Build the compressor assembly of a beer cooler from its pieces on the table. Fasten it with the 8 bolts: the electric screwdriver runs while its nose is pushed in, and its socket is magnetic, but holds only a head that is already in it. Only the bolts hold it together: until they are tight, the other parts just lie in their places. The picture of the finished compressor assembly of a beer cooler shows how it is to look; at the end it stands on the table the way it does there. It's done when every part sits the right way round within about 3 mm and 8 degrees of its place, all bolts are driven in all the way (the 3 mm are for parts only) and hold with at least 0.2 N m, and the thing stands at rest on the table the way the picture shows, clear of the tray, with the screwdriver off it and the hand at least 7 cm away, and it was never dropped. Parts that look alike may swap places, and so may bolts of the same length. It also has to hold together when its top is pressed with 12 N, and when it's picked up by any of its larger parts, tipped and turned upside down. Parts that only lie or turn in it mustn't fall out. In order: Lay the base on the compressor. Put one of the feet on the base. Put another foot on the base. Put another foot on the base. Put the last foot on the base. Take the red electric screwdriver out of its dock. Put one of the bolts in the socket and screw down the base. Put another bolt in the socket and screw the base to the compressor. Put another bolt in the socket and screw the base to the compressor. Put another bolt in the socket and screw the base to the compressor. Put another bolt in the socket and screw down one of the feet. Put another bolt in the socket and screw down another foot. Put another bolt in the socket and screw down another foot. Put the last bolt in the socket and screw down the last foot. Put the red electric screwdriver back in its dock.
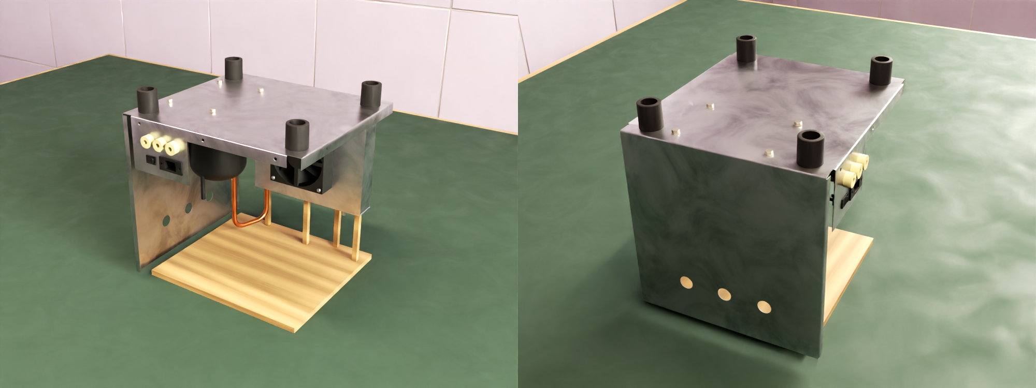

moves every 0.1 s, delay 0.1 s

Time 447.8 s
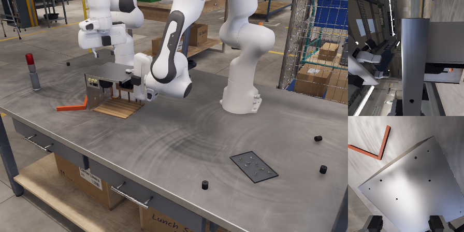C529 R425597574500600500586500550060e439496681 L449614564411491545492600504003e540507551

hold
hold
hold
L500500500500500500535
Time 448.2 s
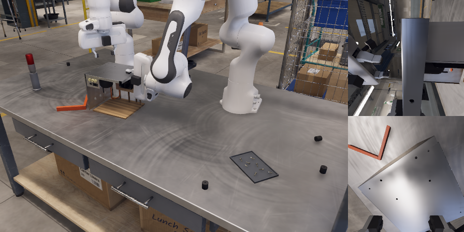C529 R425597574500600500586500550060e439496681 L449614563411491545492600504003e540507551

hold
hold
hold
hold
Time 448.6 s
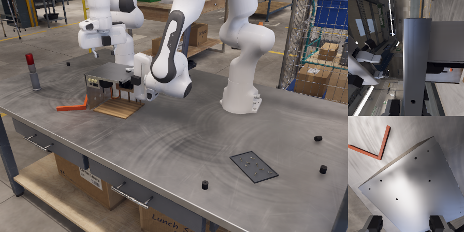C529 R425597574500600500586500550060e439496681 L449613564411491545492600504022e540507551

L500500500
hold
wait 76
L506500497
L516501493
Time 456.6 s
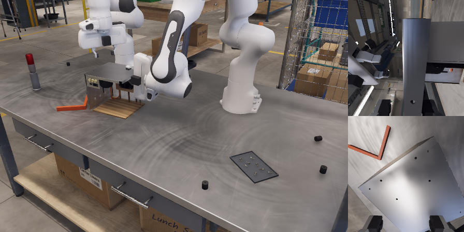C529 R425597574500600500586500550060e439496681 L449613564411491545492600504038e540507551

L527503486
L536505481499500499500
L540507474497499498500
L540508469494499496500
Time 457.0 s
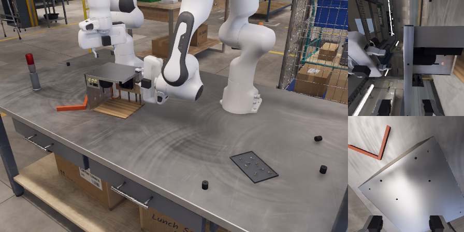C529 R425597574500600500586500550060e439496681 L462615557411493544494600503038e544505549

L538509464491499494500
L536509462490500492500
L535509461489500491500
L537509462489499491500
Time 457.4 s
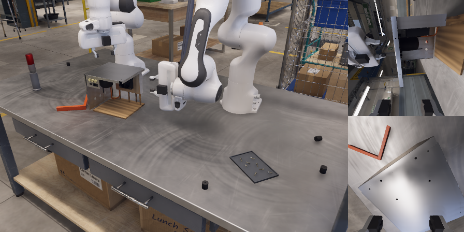C529 R425597574500600500586500550060e439496681 L478619541410507543503599490038e552503548

L540509466489499491500
L543510472488500491500
L545509477488501491500
L548507481489501491500
